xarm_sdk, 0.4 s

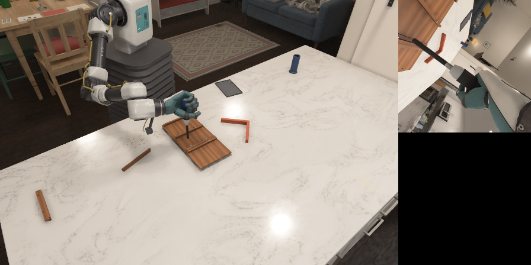R 636 -312 219, 96 26 -10, -26 96 -6, 0, tips 35 61 104, 19 35 71, 5 35 71, -9 31 66, -23 35 55. Base. Camera 1074 -971 832, -42 61 -67, 83 56 -1
arm.set_servo_cartesian([635.6, -312.1, 219.2, -148.7, 83.5, -133.7])
arm.set_gripper_position(0)
arm.move_thumb(35.1, 60.9, 104.1)
arm.move_index(19.4, 34.9, 70.8)
arm.move_middle(5.3, 34.6, 70.7)
arm.move_ring(-9.0, 30.9, 65.6)
arm.move_little(-23.4, 35.4, 54.9)
base.move(0.0, 0.0, 0.0)

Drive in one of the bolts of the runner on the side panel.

arm.set_servo_cartesian([636.9, -328.1, 209.1, -149.5, 83.5, -134.4])
arm.move_thumb(34.5, 63.4, 103.1)
arm.move_index(20.5, 44.9, 59.7)
arm.move_middle(4.9, 42.8, 54.9)
arm.move_ring(-10.7, 40.6, 52.3)
arm.move_little(-15.5, 47.6, 52.2)
